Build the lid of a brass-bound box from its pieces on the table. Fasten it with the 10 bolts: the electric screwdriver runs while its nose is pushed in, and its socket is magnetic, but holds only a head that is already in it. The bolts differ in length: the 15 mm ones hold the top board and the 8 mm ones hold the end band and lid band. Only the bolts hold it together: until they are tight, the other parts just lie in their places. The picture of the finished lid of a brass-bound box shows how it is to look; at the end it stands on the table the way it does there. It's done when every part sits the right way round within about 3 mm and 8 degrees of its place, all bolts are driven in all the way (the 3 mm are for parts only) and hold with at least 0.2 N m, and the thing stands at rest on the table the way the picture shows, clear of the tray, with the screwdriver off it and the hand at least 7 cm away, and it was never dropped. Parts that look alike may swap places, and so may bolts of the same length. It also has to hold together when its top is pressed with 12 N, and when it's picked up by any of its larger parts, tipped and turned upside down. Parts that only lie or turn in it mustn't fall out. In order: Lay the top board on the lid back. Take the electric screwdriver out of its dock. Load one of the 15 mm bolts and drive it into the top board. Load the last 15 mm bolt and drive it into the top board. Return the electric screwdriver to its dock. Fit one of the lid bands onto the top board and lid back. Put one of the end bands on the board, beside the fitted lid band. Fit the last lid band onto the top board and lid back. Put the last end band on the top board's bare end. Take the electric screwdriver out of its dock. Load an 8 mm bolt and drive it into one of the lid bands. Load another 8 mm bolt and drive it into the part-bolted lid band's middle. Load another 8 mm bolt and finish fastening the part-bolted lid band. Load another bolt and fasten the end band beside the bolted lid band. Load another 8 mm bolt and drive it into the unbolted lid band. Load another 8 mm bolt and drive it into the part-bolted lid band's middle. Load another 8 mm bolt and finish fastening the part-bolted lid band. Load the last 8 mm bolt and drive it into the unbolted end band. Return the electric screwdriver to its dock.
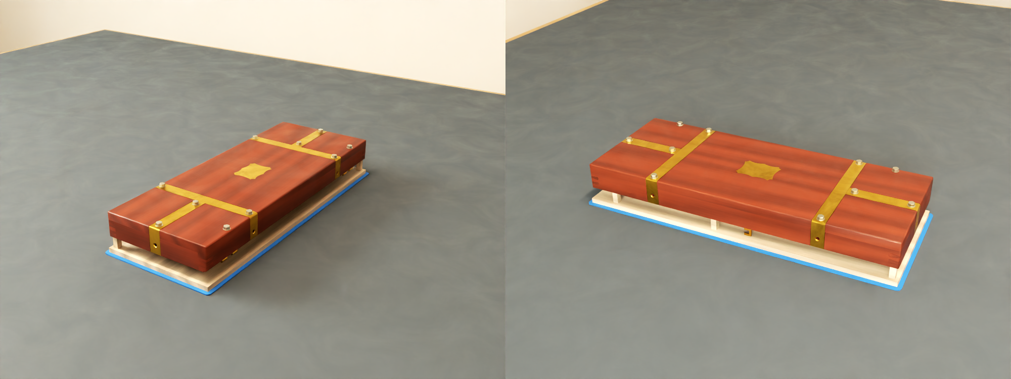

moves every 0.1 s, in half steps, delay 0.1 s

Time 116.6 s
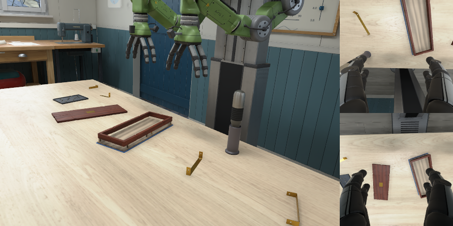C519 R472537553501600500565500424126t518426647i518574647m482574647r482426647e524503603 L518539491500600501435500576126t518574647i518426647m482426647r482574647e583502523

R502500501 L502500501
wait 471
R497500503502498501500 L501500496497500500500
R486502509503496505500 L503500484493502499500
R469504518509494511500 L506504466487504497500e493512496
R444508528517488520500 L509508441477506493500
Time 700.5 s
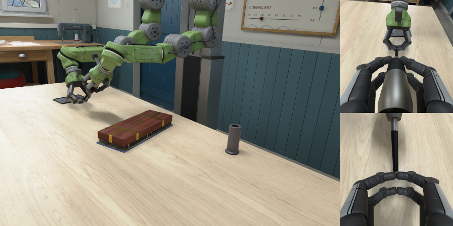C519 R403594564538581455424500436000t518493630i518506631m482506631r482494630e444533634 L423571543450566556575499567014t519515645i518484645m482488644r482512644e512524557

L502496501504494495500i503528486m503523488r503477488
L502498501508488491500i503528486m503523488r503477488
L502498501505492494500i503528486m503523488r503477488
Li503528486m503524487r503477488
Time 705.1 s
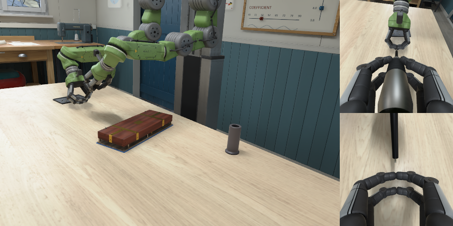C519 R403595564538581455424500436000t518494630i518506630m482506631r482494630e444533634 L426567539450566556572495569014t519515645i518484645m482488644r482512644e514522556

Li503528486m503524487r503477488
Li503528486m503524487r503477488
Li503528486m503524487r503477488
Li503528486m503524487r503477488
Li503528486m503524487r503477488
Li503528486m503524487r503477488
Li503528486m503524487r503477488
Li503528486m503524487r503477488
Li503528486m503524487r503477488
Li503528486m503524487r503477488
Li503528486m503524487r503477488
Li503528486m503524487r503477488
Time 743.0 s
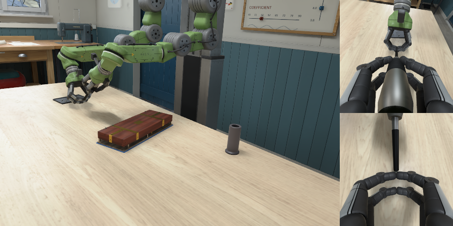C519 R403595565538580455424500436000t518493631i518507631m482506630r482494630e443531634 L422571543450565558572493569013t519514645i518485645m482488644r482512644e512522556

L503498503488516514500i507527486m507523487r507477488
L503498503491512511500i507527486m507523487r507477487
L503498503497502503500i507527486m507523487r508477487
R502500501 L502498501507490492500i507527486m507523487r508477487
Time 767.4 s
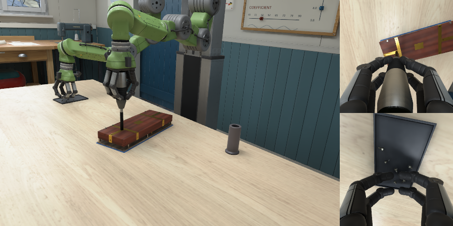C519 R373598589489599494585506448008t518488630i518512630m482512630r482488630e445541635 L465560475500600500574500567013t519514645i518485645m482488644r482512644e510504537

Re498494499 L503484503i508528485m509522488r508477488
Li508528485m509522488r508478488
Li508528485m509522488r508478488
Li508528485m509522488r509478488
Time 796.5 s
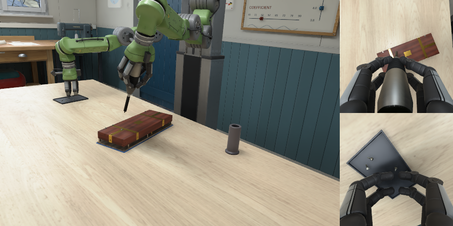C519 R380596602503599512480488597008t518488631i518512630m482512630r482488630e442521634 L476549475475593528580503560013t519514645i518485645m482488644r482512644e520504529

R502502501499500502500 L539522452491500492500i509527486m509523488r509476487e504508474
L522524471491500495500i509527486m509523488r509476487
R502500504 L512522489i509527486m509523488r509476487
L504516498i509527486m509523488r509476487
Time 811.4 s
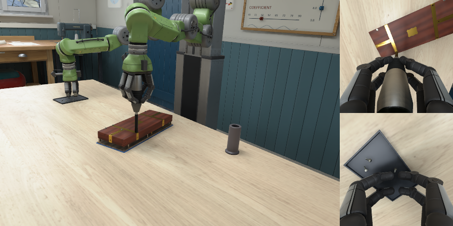C519 R380598602503599512481488597008t518488631i518512630m482512630r482488630e442520634 L479561471498600500580501560012t519513644i518485644m482489644r482512644e517503538

L502488504i510527486m510522489r509476487
L503486503i510527486m509522488r509476487
L502484501t497482491i510527486m510522489r509476487e495504496
Re495494496 L502482501i510527486m510522488r509476486
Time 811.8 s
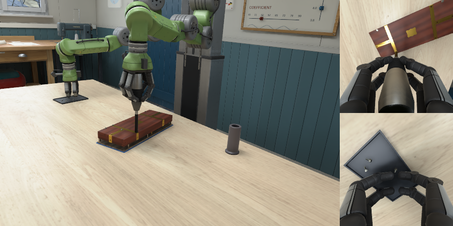C519 R380598602502599512481488597008t518488631i518512630m482512630r482488630e442521635 L479560471499600500580501560012t519514645i518485645m482489644r482512644e517504538

L502490504i510527486m510522489r509476487
Li510527486m510522489r509476487
Li510527486m510522489r509476487
Li510527486m510522489r509476487
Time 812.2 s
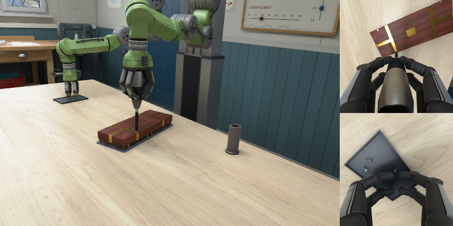C519 R380597602502599512481488597008t518488631i518512630m482512630r482488630e442521634 L479558471499600500580501560012t519514645i518485645m482488644r482512644e517504538

Li510527486m509522489r509476487
Li510527486m509522489r509476487
Li510527486m509522489r509476487
Li510527486m509522489r509476487
Li510527486m509522489r509476487
Li510527486m509522489r509476487
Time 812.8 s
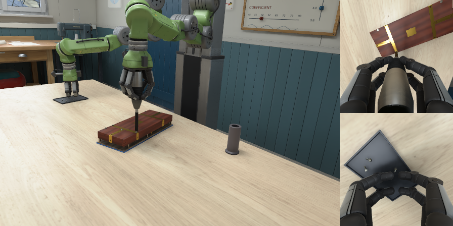C519 R380597602502599512481488597008t518488631i518512630m482512630r482488630e442521634 L479558471499600500580501560012t519514645i518485645m482488644r482512644e517504538

Li510527486m509522489r509476487
Li510527486m509522489r509476487
Li510527486m509522489r509476487
Li510527486m509522489r509476487
Li510527486m509522489r509476487
Li510527486m509522489r509476487
Li510527486m509522489r509476487
Li510527486m509522489r509476487
Li510527486m509522489r509476487
Li510527486m509522489r509476487
Li510527486m509522489r509476487
Li510527486m509522489r509476487
Li510527486m509522489r509476487
Li510527486m509522489r509476487
Li510527486m509522489r509476487
Li510527486m509522489r509476487
Li510527486m509522489r509476487
R502502501500502500500 Li510527486m509522489r509476487
R502506501500506500500 Li510527486m509522489r509476487
R502508501500508500500e495512496 Li510527486m509522489r509476487
R500510500500508500500 Li510527486m509522489r509476487
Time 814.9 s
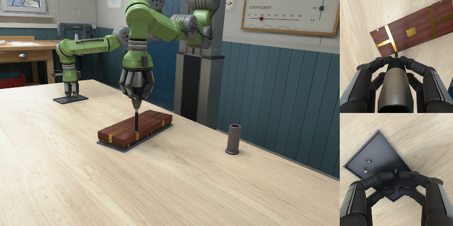C519 R380598601503599512484488598008t518488631i518512630m482512630r482488630e442521634 L479558471499600500580501560012t519514645i518485645m482488644r482512644e517504538

R502508501 Li510527486m509522489r509476487
R502504501 Li510527486m509522489r509476487
R502504501 Li510527486m509522489r509476487
Li510527486m509522489r509476487
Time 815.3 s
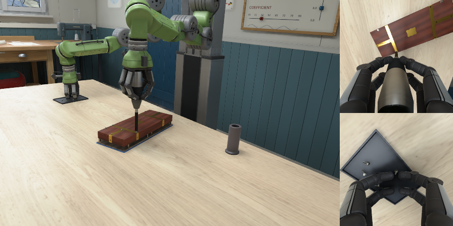C519 R380600601503599512486488598008t518488631i518512630m482512630r482488630e442522634 L479558471499600500580501559012t519514645i518485645m482488644r482512644e517504538

Li510527486m509522489r509476487
Li510527486m509522489r509476487
Li510527486m509522489r509476487
Li510527486m509521489r509476487
Rt500505500i500496500m500496500r500504500 Li510527486m509521489r509476487
Rt500506500i500495500m500495500r500505500 Li510527486m509521489r509476487
Ri500495500m500495500r500505500 Li510527486m509522489r509476487
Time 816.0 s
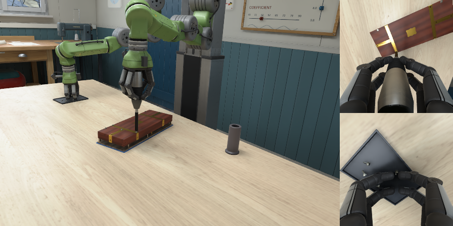C519 R380600601503599512486488598004t518490631i518510631m482510631r482490631e441523634 L479558471499600500580501560012t519514645i518485645m482488644r482512644e517504538

Rt500504500i500495500m500495500r500505500 Li510527486m509522489r509476487
Rt500500499i500498499m500498499r500502499 Li510527486m509521489r509476487
Rt500502498i500497498m500497498r500503498 Li510527486m509521489r509476487
Ri500496498m500496498r500504498 Li510527486m509521489r509476487
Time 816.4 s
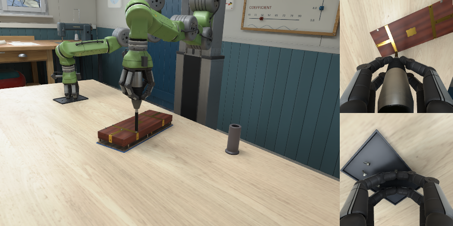C519 R380600601503599512486488598000t518493631i518507631m482507631r482493631e441523634 L479558471499600500580501559012t519514645i518485645m482488644r482512644e517504538

Li510527486m509521489r509476487
Li510527486m509521489r509476487
Li510527486m509521489r509476487
Rr500503498 Li510527486m509521489r509476487
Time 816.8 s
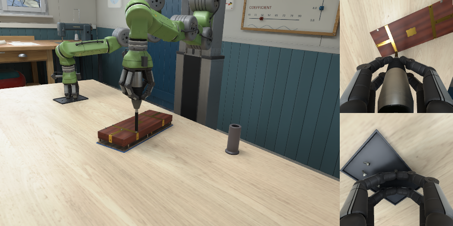C519 R380600601503599512486488598000t518493630i518507631m482506631r482494631e441523634 L479558471499600500580501560012t519514645i518485645m482488644r482512644e517504538

Li510527486m509521489r509476487
Ri500496498 Li510527486m509521489r509476487
Li510527486m509521489r509476487
Li510527486m509521489r509476487
Li510527486m509521489r509476487
Li510527486m509521489r509476487
Rt500502499 Li510527486m509521489r509476487
Li510527486m509521489r509476487
Li510527486m509521489r509476487
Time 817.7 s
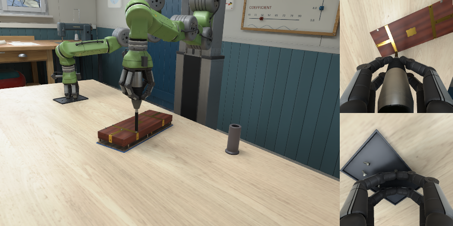C519 R380600601503599512486488598000t518493630i518506631m482506631r482494630e441523634 L479558471499600500580501560012t519514645i518485645m482488644r482512644e517504538

Li510527486m509521489r509476487
Li510527486m509521489r509476487
Li510527486m509521489r509476487
Li510527486m509521489r509476487
Li510527486m509521489r509476487
Li510527486m509521489r509476487
Li510527486m509521489r509476487
Li510527486m509521489r509476487
Li510527486m509521489r509476487
Li510527486m509521489r509476487
Li510527486m509521489r509476487
Li510527486m509521489r509476487
Li510527486m509521489r509476487
Li510527486m509521489r509476487
Li510527486m509521489r509476487
Li510527486m509521489r509476487
Li510527486m509521489r509476487
Ri500496497 L500492503i510527486m509521489r509476487
R502498504 L502488504i510527486m509521489r509476487
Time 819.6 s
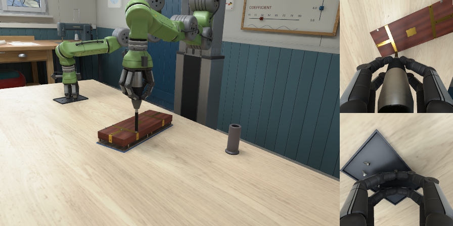C519 R380600601503599512486488598000t518493631i518506631m482506631r482494630e441523634 L479558471499600500580501560012t519514645i518485645m482488644r482512644e517504538

R502494504 L496480510502500501500i510527486m509521489r509476487e495500496
R500486503 L487474521506500505500i510527486m509521489r509476487
R503474500497494497500 L474466536514500512500i510527486m509521489r509476487e493494496
R507458492493484496500 L462464549521498516500i510527486m509521489r509476487e493496496
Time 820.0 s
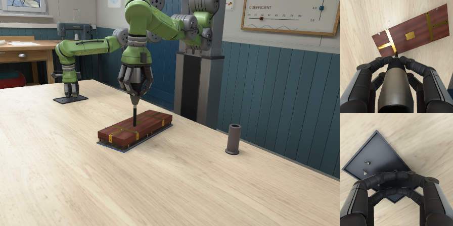C519 R380598601503599512486489598000t518493631i518506630m482506631r482494630e442523634 L476555474496600503580502560012t519514645i518485645m482488644r482512644e517504538

R514444483488468492500 L453470560525498519500i510527486m509521489r509476487e493496496
R519434472484452488500 L447474568529498522500i510527486m509521489r509476487e494494500
R524438466479442487500 L446484572530498523500i510527486m509521489r509476487
R526448461476436488500i500497498e498490499 L447492573530498523500i510527486m509521489r509476487e498508509
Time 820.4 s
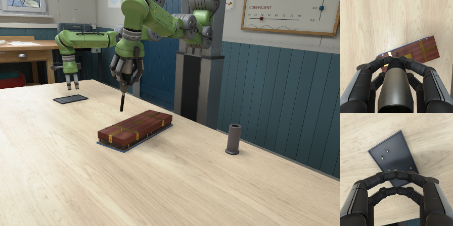C519 R383586596507600503459500591000t518493631i518506630m482506631r482494630e443518635 L465549487481596521579502561012t519514645i518485645m482488644r482512644e516503539

R526464461474434488500 L446494575530498523500i510526487m509521490r509476487
R524478463472434489500 L446496575530498523500i510526487m509521490r509476487e498524511
R524488466471436494500 L446498575530498523500i510526486m509521489r509476487
R526496464469436497500 L447504576530498523500i510527486m509521489r509476487
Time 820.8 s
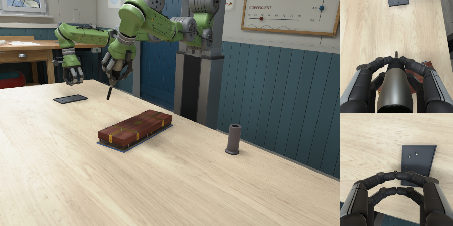C519 R388580587516598490422519559000t518493631i518506630m482506631r482494630e444517635 L453549503466585540578502563012t519514645i518485645m482488644r482512644e516506542

R526496464467436498500 L447506573530498523500i510526486m509521489r509476487
R527500465466438500500 L451518569529498522500i510526487m509521489r509476487
R527502465463438503500 L453534563527498521500i510526487m509522489r509476487
R526508464464440505500 L459552557523498520500i510526487m509522489r509476487
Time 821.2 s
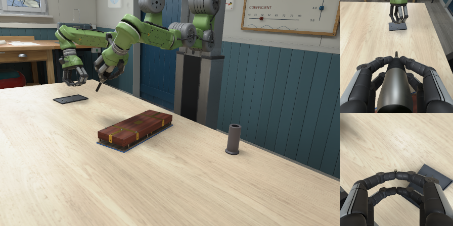C519 R394579579524594475404527511000t518493631i518506630m482506631r482494630e444520635 L442551519453568556577501564012t519514645i518485645m482488644r482512644e516512546

R526520464462440507500 L464562551520498517500i510526487m509522489r509476487
R526534464460442510500 L469562545517498514500i510526487m509522489r509476487
R523546467461444511500 L477550536514498512500i510526487m509522489r509476487
R522554469463448513500 L485534524509498508500i510526487m509522489r509476487
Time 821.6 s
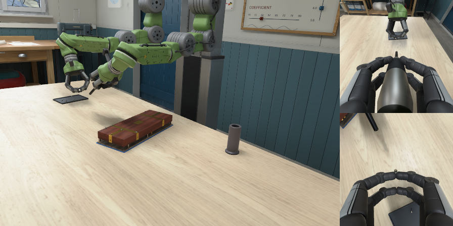C519 R399585571533587463409517461000t518493631i518506630m482506631r482494630e444526635 L434564529446554564576500565012t519514645i518485645m482488644r482512644e515521549

R518548473467460511500 L491518513505498504500i510526487m509522489r509476487
R514536483477474509500 Li510526487m509522489r509476487
R508520494488486505500 Li510526487m509522489r509476487
R504506498496494502500 Li510526487m509522489r509476487
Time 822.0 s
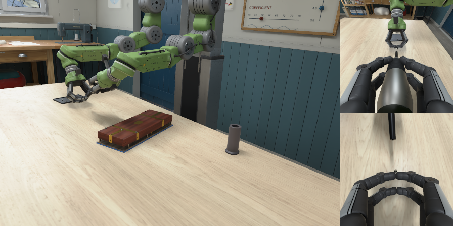C519 R402594565538581455423501437000t518493631i518506630m482506631r482494630e443533634 L432568531444551565576500565012t519514645i518485645m482488644r482512644e515525549

Li510526487m509522489r509476487
Li510526487m509522489r509476487
Li510526487m509522489r509476487
R503498503499500502500 Li510526487m509522489r509476487
Li510526487m509522489r509476487
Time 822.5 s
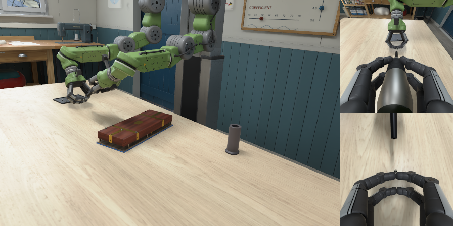C519 R402595565538581455423500436000t518493631i518506630m482506631r482494630e443533634 L432568531444551565576500565012t519514645i518485645m482488644r482512644e515525549

Li510526487m509522489r509476487
Li510526487m509522489r509476487
Li510526487m509522489r509476487
Li510526487m509522489r509476487
Li510526487m509522489r509476487
Li510526487m509522489r509476487
Li510526487m509522489r509476487
Li510526487m509522489r509476487
Li510526487m509522489r509476487
Li510526487m509522489r509476487
Li510526487m509522489r509476487
Li510526487m509522489r509476487
Li510526487m509522489r509476487
L499496504500498497500i510526487m509522489r509476487
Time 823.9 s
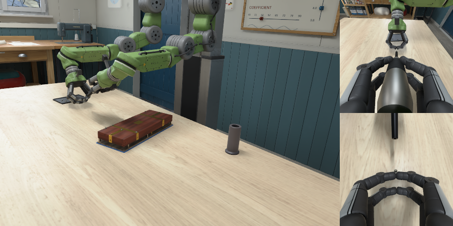C519 R403595565538581455424500436000t518493631i518506630m482506631r482494630e444533634 L432568531444551565576500565012t519514645i518485645m482488644r482512644e515525549

L495496512504492490500i510526487m509522489r509476487
L489496519504486480500i510526487m509522489r509476487
L482494527506482471500i509526487m509522489r509476487
L478492529508480467500i509526487m509522489r509476487
